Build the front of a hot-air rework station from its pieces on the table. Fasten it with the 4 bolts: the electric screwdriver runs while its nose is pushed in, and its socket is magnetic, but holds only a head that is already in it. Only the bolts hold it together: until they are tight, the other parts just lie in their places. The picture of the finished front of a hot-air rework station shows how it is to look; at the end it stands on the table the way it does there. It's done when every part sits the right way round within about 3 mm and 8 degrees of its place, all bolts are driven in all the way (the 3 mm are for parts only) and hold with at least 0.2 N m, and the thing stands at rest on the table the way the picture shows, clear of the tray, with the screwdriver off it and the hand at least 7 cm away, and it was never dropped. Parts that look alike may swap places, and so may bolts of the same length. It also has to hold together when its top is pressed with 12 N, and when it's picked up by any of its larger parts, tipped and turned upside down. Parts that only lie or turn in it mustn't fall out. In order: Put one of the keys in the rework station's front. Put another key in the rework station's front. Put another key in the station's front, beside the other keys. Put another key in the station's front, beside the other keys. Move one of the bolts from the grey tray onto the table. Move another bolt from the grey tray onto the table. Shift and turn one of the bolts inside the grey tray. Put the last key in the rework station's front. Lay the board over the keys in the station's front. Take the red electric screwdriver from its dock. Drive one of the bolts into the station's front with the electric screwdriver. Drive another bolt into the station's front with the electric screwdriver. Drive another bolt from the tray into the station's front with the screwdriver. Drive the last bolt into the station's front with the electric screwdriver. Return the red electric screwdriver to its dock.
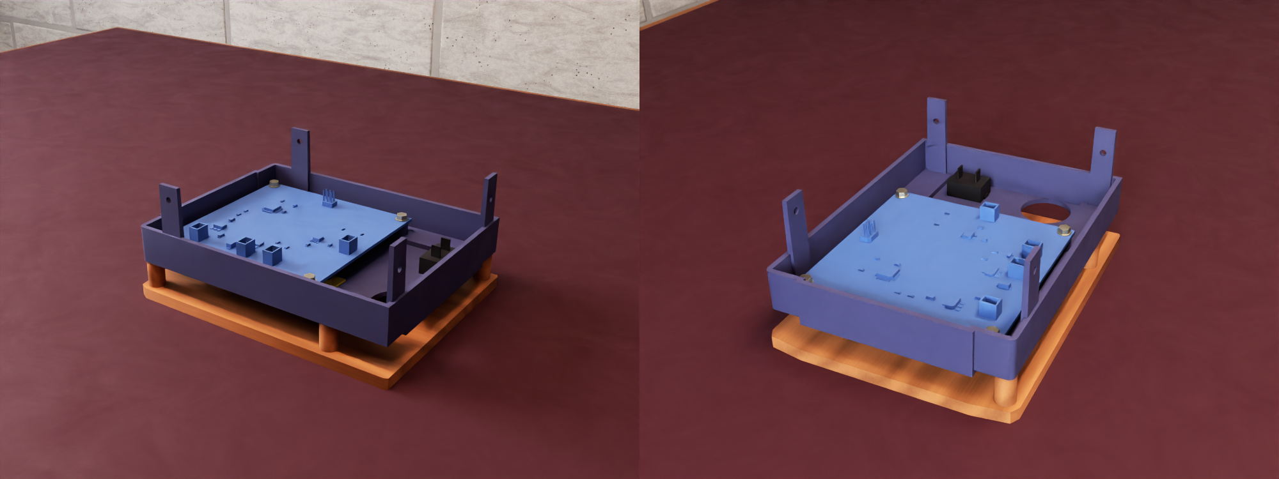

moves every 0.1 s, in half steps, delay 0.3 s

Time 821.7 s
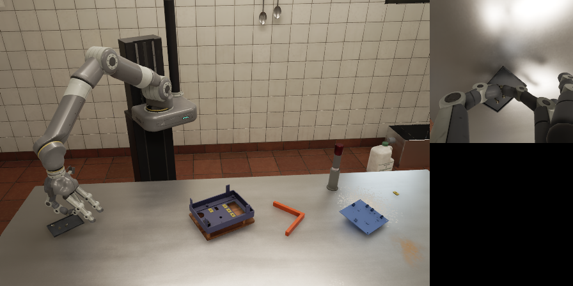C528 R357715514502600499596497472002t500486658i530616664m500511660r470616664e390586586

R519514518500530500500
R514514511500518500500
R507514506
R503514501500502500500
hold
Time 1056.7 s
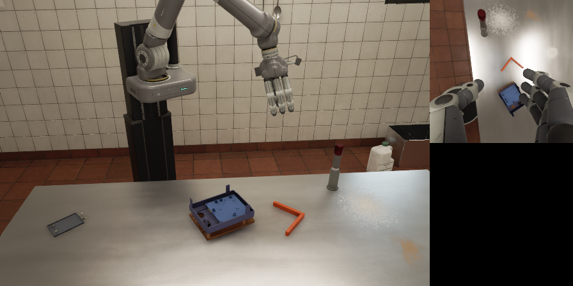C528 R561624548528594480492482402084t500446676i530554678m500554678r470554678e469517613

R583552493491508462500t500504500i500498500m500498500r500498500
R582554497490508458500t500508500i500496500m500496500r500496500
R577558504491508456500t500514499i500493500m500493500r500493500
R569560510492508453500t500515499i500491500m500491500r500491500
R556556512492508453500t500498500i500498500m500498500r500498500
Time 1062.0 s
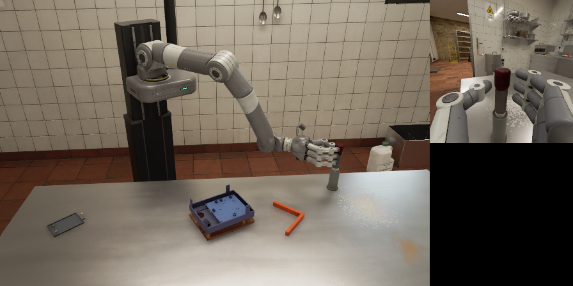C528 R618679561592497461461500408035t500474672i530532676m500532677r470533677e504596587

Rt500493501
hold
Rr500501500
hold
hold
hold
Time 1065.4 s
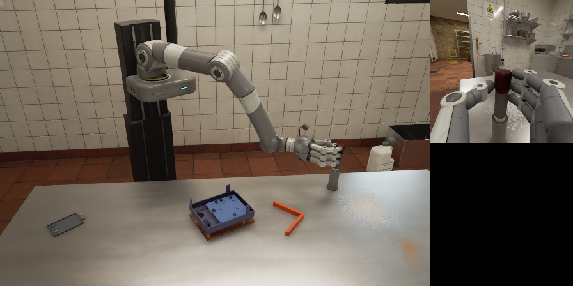C528 R620679561592497461461500408036t500471675i530530678m500530678r470529677e506597589

Rt500512496
Rt500512496i500492498m500491498r500494499
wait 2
Rr500495499
Rt500508498i500495499m500495499r500497499
Rt500505499i500497500m500496499r500499500
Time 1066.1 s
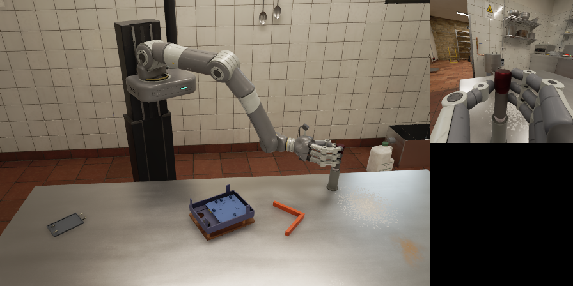C528 R620679561592497461460500408029t500475674i530528677m500527678r470524677e506597589

Rt500506499m500495499
Rt500514496i500492498m500491498r500494499
Rt500522491i500488496m500487496r500490497
Rt500527488i500485495m500484495r500487496
Rt500527488i500485495m500484495
Rt500528488i500484496m500482495r500486496
Ri500484495r500486495
hold
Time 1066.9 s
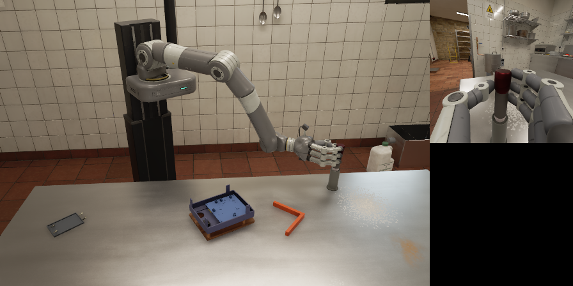C528 R620679561592497461461500408028t500476675i530527678m500526678r470524677e506597589

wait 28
Rr500486495
Rt500527488
hold
hold
hold
hold
hold
hold
R499492498
R497476499
R499454498
R500440500
R500434500
R500434500
R498432501e491438504
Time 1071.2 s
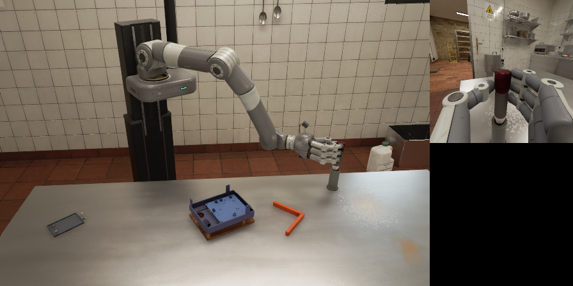C528 R619673560592497460460500408028t500475675i530527678m500526678r470524677e504589587

R496432502500498500500
R484442503500496509500
R449468504496492526500
R419488506492486539500
R406500510490484546500
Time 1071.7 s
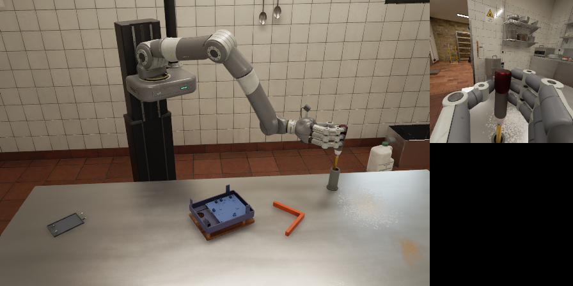C528 R619655561592499462462499408028t500475675i530527678m500526678r470524677e501571588

R406504510492484550500e455392541
R408508509492484550500
R408508511492484550500
R407506512492482550500
R405506513492482550500
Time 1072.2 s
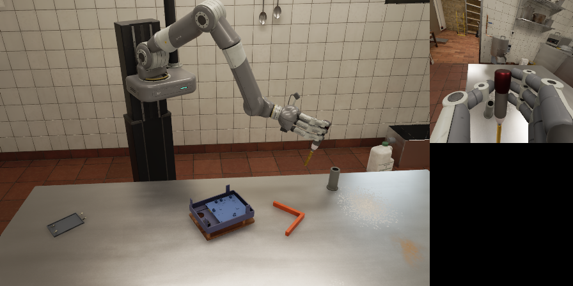C528 R596654564590533472478480404027t500475675i530527677m500526678r470524677e488541596

R401506510491484553500m500483494
R403504509491484553500
R403504509491482553500
R403508509493482552500
R406506506493484552500
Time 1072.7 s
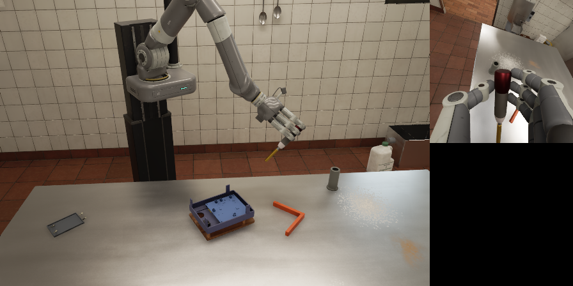C528 R569657567569569481505469405027t500475675i530527677m500526678r470524677e474523605

R407506508491484553500i500485496
R408506511490482551500
R409510513492482550500r500485495
R411510512493484552500
R408510511491484553500
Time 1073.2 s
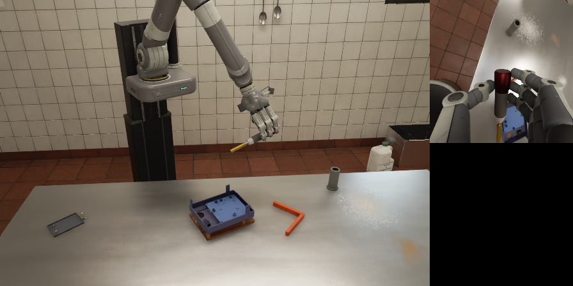C528 R542659570533593482535470411027t500475675i530526677m500526678r470523677e461517602

R407508512491484553500e521506508
R407510514491484553500
R410514510492484550500
R418514509492486545500
R432512509492488541500
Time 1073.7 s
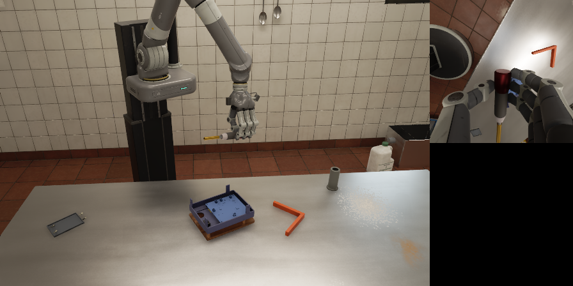C528 R515662573491597476559486421027t500475675i530526677m500526678r470523677e464517605

R444508508494490534500
R460506505496494524500
R475504503496496515500
R490500502
hold
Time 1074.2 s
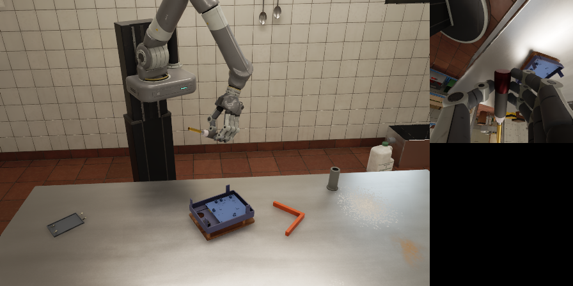C528 R495665575461586468570505429027t500475675i530526677m500526678r470523677e472521606

hold
R500500500501500502500
hold
R500498500
R500498500498500501500
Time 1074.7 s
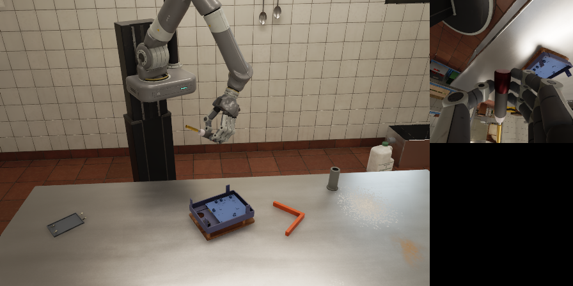C528 R493665576457584467570508429027t500475675i530526677m500526678r470523677e474522606

hold
hold
hold
hold
hold
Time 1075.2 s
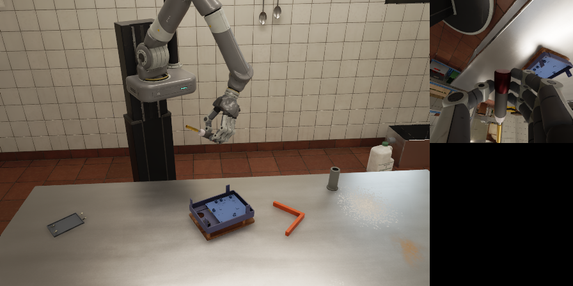C528 R493665575457584466570508429027t500476675i530526677m500526678r470523677e474522606

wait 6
Rt500527489
hold
hold
hold
hold
Rt500527488
hold
hold
hold
hold
hold
R494500501503500501500
R477504497512504501500
R457508493523506503500
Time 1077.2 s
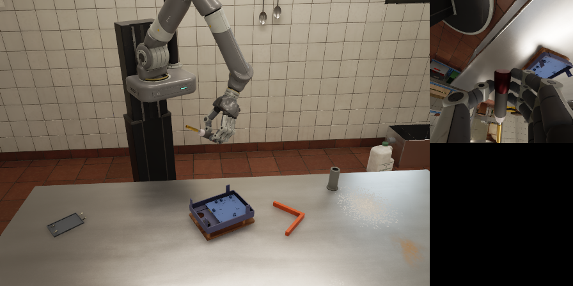C528 R493665575457584467570508429027t500475675i530526677m500526678r470523677e474522606

R435514488537508503500
R421520486547510501500r500485494
R414528485554512493500e436510433
R416532484553514482500e437514439
R424532482548514471500e429514442
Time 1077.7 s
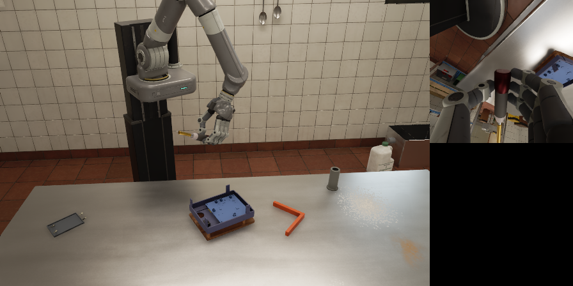C528 R482668574454588488567525430027t500475675i530526677m500526678r470523677e464523596

R429532480541514464500e420520442
R434532471531516457500i500486496e412520448
R435532464520516453500e400524451
R430532457508516450500e390524458
R423532452499516450500e384524468
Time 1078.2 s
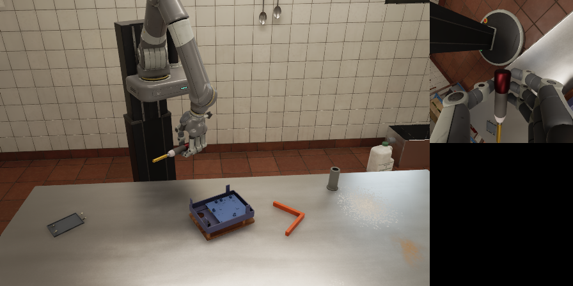C528 R461678570478592533567539437027t500475675i530526677m500526678r470523677e443527580

R419530447490518454500e384526478
R412530443482518460500e391526488
R408528448477516469500e390526500
R409524456474514477500
R407520466473514484500
